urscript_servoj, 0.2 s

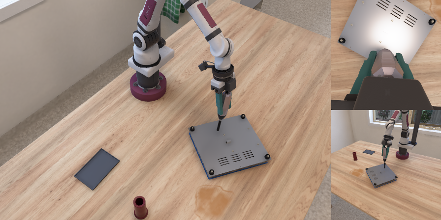R joints 5 14 113 -13 46 -7, 402 -43 197, 25 -4 -97, -17 -99 -1, 33. Camera 638 -694 986, -39 50 -77, 78 62 1
servoj([0.0956, 0.2419, 1.9652, -0.2339, 0.7972, -0.1164])
rq_move(150)

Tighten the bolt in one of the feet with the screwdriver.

servoj([0.1834, 0.1056, 2.1008, -0.2093, 0.8045, -0.2245])
rq_move(255)
